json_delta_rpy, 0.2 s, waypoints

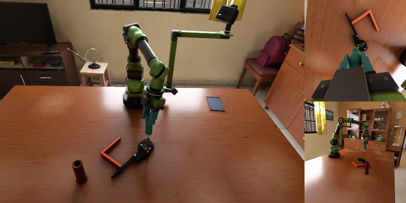R 440 64 244, 8 -14 -99, -85 -53 0, 37. Camera 1037 26 797, -79 7 -61, 4 100 5

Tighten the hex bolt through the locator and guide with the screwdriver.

{"arm": {"position": {"x": -0.3, "y": 0.9, "z": -1.0}, "rotation": {"roll": 0.0, "pitch": 0.1, "yaw": 0.0}, "grip": 0.29}}
